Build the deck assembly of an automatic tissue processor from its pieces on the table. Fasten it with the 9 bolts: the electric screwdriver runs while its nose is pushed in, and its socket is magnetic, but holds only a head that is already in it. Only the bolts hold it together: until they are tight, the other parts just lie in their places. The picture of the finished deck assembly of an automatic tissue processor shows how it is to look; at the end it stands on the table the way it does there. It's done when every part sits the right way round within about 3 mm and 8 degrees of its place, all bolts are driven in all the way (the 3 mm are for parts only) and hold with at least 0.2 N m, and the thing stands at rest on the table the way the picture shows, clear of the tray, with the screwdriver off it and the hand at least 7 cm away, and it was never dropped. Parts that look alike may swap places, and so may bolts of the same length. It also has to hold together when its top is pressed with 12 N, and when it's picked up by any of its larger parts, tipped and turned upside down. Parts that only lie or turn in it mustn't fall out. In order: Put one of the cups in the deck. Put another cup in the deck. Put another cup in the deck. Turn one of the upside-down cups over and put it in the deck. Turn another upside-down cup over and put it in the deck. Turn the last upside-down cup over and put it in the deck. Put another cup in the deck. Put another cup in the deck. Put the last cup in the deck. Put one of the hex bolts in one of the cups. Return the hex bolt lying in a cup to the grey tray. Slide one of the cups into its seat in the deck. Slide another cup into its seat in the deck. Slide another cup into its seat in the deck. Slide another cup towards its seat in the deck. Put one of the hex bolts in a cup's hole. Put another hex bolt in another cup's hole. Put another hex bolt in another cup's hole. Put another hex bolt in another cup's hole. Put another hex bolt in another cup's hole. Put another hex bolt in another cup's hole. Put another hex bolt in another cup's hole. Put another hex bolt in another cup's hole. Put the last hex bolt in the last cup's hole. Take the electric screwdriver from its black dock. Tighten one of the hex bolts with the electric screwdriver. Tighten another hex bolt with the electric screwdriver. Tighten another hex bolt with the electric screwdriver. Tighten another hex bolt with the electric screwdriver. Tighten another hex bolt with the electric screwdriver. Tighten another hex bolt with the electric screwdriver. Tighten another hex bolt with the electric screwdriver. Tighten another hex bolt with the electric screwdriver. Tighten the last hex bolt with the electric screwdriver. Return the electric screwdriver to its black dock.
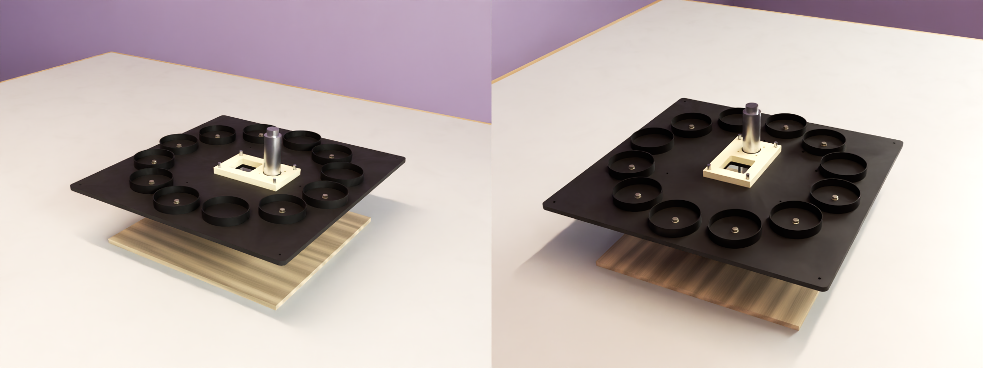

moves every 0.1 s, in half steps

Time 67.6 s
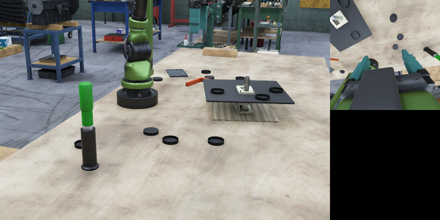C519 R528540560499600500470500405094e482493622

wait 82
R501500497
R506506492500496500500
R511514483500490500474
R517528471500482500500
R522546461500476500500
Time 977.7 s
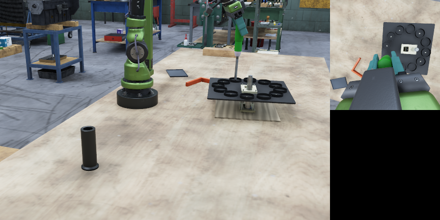C519 R580553644544590504509500400036e478492633

R494472496
R487476492500502500500
R471482484500504500500
R460492476500504500500
R454502471500506500500
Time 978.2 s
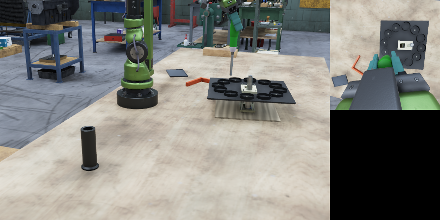C519 R573549640544590503507500400036e471492633

R457510474
R471512483500504500500
R483510489
R492510496
R497508499
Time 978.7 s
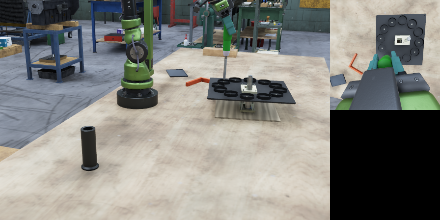C519 R567552637544590502504500400036e464493632

R500504500
R500502500
hold
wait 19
R500500500
R500504500
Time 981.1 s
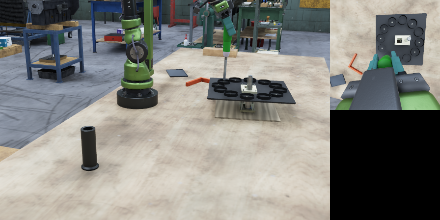C519 R567553637544590502504500400036e464493632

R499506498
R497504499
R498504501
R500508500
R500510500
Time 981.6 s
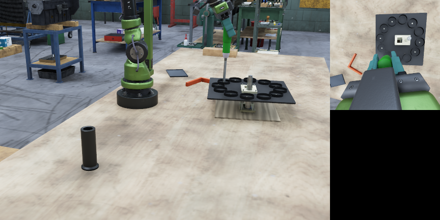C519 R567554637544590502504500400036e464493632

R500512500
R499512503
R499512503501500502500
R499512503
R501512502
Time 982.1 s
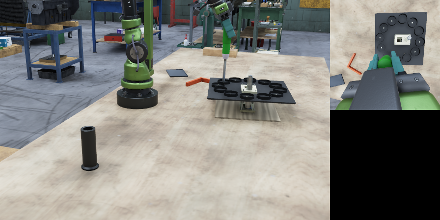C519 R567555637544590502504500400036e464493632

hold
hold
R498514505
hold
hold
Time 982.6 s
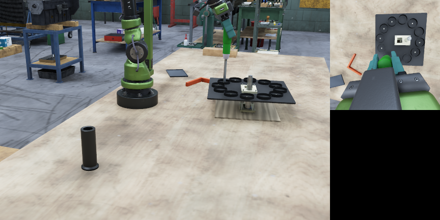C519 R567555637545589502504500400036e464493632

hold
R501516504
hold
hold
hold
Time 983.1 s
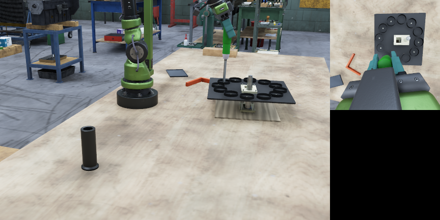C519 R567555636544590501504499400036e464493632

R501516504
hold
hold
hold
hold
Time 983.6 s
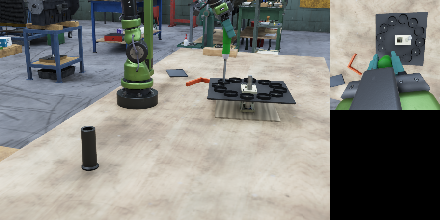C519 R567555637545589502504500400036e464493632

R498518501
hold
R501518504
hold
hold
